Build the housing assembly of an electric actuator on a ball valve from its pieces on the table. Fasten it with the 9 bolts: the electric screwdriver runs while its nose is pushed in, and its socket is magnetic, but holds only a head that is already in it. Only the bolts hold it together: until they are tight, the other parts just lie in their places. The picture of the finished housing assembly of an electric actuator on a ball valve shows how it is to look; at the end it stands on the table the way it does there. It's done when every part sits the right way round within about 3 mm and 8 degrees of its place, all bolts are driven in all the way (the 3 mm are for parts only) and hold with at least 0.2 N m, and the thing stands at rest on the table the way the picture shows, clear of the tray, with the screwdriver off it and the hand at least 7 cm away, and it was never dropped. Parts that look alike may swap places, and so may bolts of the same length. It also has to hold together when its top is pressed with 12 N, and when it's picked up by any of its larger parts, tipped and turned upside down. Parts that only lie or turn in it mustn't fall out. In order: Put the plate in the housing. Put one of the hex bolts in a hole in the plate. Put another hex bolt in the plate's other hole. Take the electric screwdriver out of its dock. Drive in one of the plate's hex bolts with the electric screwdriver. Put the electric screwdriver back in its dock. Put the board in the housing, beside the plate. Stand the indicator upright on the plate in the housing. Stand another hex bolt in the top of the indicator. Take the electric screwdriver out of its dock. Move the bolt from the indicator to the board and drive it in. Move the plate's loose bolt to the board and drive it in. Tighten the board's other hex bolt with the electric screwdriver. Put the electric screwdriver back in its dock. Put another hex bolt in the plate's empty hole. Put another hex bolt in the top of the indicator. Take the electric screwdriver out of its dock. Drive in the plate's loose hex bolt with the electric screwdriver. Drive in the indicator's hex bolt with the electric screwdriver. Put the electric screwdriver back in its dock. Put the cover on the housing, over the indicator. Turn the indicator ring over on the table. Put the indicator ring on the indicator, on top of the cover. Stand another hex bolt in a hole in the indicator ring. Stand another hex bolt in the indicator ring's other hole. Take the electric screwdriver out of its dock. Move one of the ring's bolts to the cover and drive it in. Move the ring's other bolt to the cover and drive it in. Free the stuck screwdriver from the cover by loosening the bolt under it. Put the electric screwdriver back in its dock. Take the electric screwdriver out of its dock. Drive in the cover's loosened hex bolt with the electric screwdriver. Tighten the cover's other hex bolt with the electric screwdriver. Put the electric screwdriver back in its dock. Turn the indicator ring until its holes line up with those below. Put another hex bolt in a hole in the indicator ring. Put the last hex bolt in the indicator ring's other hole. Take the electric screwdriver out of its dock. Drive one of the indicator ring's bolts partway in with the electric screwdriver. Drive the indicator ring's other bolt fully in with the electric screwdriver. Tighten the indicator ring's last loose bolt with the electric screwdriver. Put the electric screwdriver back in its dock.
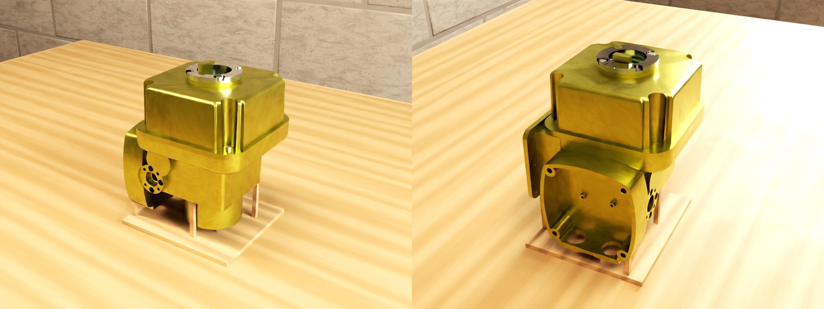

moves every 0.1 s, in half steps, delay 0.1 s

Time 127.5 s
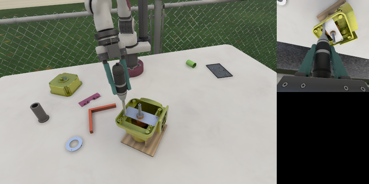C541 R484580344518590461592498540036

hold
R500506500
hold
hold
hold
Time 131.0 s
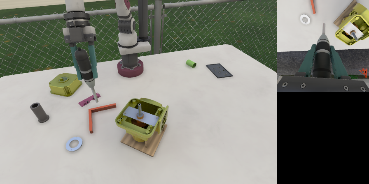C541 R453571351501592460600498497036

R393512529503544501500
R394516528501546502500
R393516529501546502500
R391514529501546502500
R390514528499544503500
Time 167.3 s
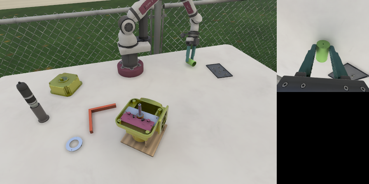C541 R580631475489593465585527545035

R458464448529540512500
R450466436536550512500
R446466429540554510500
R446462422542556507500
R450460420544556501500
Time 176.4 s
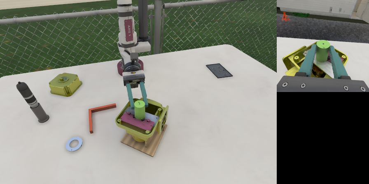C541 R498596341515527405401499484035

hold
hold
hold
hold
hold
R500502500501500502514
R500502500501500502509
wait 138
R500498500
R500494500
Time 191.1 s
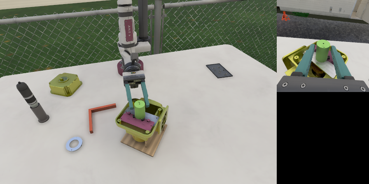C541 R498597341515528405401498484044

R500488500
R500480500
R503474501
R505472502498498501468
R520472503496488505500
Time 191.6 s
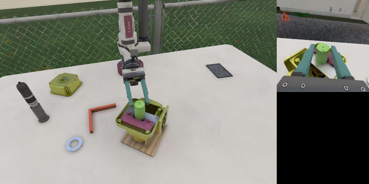C541 R498592341515528405401498484044

R538476507491476512500
R558482514485462519500
R577488524479450525500
R585494536474442528500
R587498544470436528500
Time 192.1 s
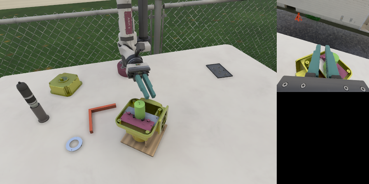C541 R512587345539521410412479457012

R586502549466436530500
R580506552465438528500
R580508555461436525500
R576510557460436524500
R575510559458438523500
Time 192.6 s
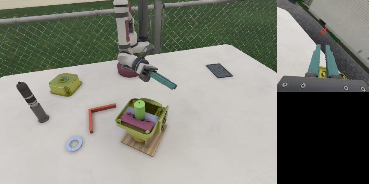C541 R533588358577512437454443432012

R574510562457440521500
R573512563456440519500
R570514562455440518500
R567516561453440514500
R566518560452440512500
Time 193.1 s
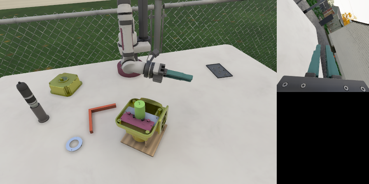C541 R552591373597511479499414449012

R564520559451440511500
R560520561452442508500
R558518562451442506500
R557518563452442503500
R554520562451442502500
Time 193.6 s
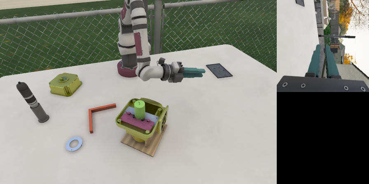C541 R569596389595520524521402497012

R554520562450442500500
R551520561452442499500
R550522559452442496500
R548522560453442493500
R549522562455442493500
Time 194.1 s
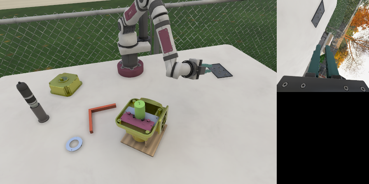C541 R583601406573537557507412548012

R549524562454442491500
R549524557456442490500
R548524556456442490500
R546526555458442489500
R546524552458442486500
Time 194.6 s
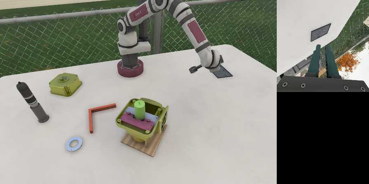C541 R596607422542559569467439572012

R545526550458440486500
R545526549459440488500
R547528549459440488500
R547528549460440485500
R546528552460440485500
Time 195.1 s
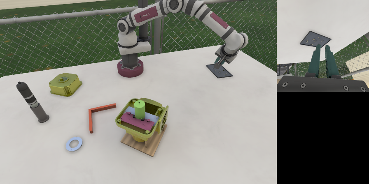C541 R608614436514580558424471558012

R546528552461440487500
R549530553461440487500
R549530553461440487500
R548532556459438488500
R542534557462442489500
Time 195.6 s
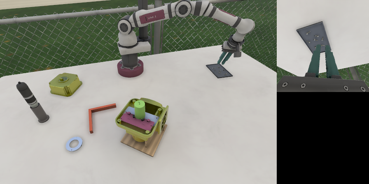C541 R619622450499596529401494513012

R536538558465446490500
R528540548470456491500
R520540537478470494500
R510532522488484495500
R505522509496492497500
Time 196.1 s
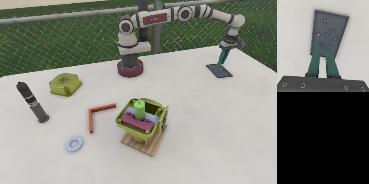C541 R626633463499600502403500474012

R504512503
hold
R500502500
hold
hold
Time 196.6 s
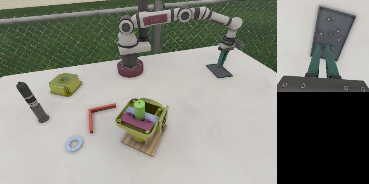C541 R627635463500600502404500472012

hold
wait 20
R502504499500502500500
R503508496500504500500
R502514495500506500500
R503518496500506500500
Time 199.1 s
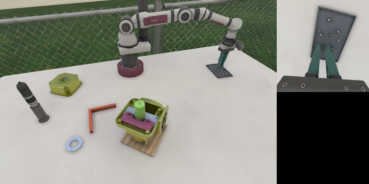C541 R627636462500600502403500475012

R501518497
R501514497
R502510499
R503506501
hold
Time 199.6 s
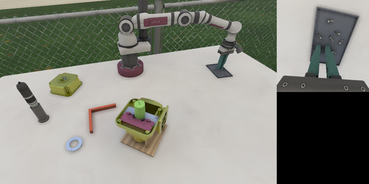C541 R627640462500600502403500476012

R500502500
R500502500500502500488
hold
R500502500500500500500
hold
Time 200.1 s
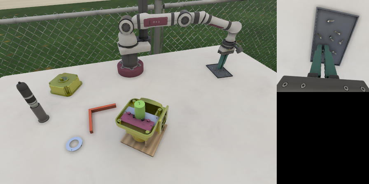C541 R627640462500600501403500476006

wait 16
R500498500
R500494500
R494482494498502501500
R483472486496504502500
R468468470492506507500
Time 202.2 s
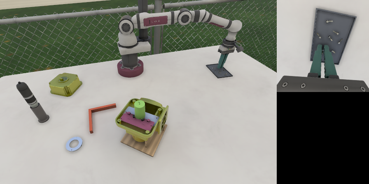C541 R626636461499600500403499478006

R448468451487510509500
R432466437484516513500
R419466430483518514500
R413466427481520515500
R411468423480520518500
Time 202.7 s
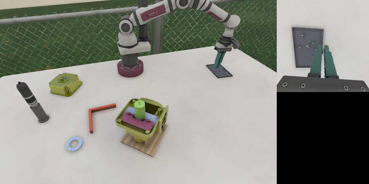C541 R609628445490599488401489492006

R411468423480520518500
R409466424480520518500
R409466424480522518500
R410466426480522518500
R409466429479522516500
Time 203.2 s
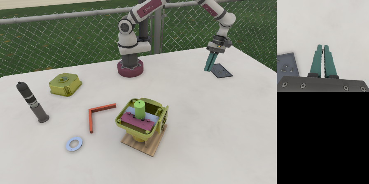C541 R586620425474593476404477513006

R407464430479522516500
R407462430480522518500
R408462431480522518500
R408464431480524518500
R410462430477524517500
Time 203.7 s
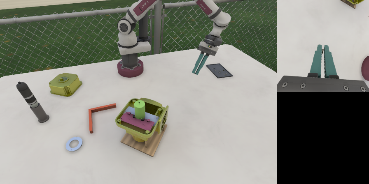C541 R562610407457584468412469536006

R410462430477524517500
R408462431477524517500
R407462430478526519500
R411464428476526520500
R416464425476528518500
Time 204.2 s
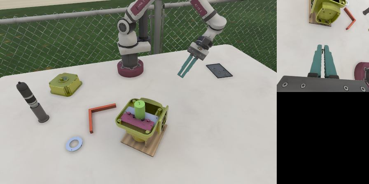C541 R539601389439571465427467560006

R419462426474528519500
R421462425474528519500
R420464423472528520500
R421464422471528522500
R421464422469530523500
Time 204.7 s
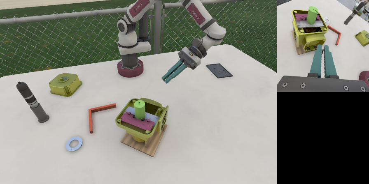C541 R518592369420552470451473583006

R425464420467530523500
R431464419467530523500
R436466419466530525500
R440472423466530525500
R452486437471524522500
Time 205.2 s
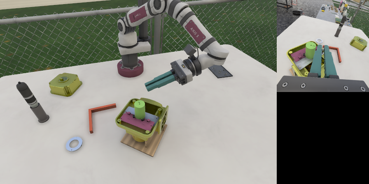C541 R501583349405528484481492598006

R465502453477518517500
R479514470486510512500
R490524485492504507500
R497522495
R499516498
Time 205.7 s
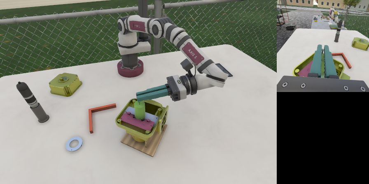C541 R496586342402518490490503600006

hold
R500504500
hold
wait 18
R501500497
R500502496
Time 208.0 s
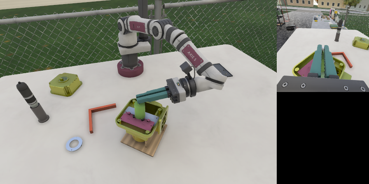C541 R496588342402519490490503599006

R498506496
R498506496
R498508496
R499510498
R501512497
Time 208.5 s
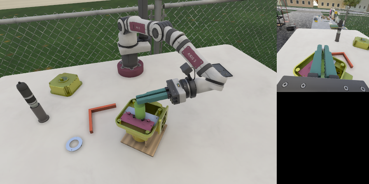C541 R495588341402518490490503599006

R500500500500500500500
hold
hold
hold
hold
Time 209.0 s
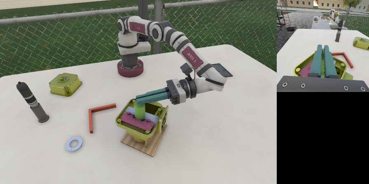C541 R495588341402518490490503599006

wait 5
R500498500
hold
R500498500
R500498500
hold
hold
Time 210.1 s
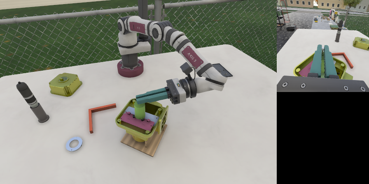C541 R495587341402518490490503599006

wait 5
R499502498496500497500
R501508497488500495500
R501510497488500495500
R500508500
R500508500
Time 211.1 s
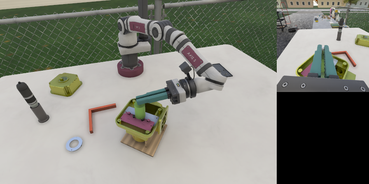C541 R495588341402519489490510599006

R500500500500500500500
hold
hold
hold
hold
